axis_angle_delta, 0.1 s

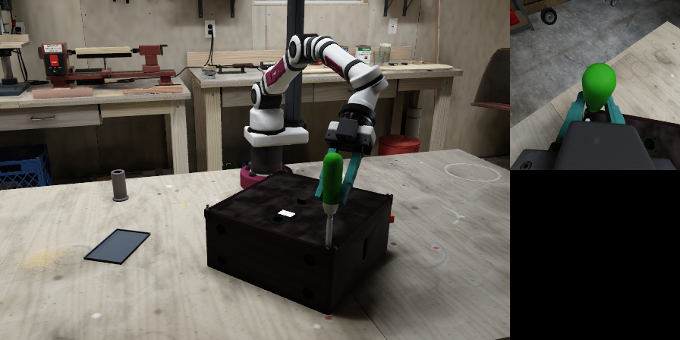R 656 -73 239, 50 -50 -70, -70 -71 0, 29. Camera 1333 -389 553, -91 24 -34, 26 97 0

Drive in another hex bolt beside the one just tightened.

position: 0.0 0.0 -0.3; rotation: 0.77 0.56 -0.31 0.2; gripper: 0.0
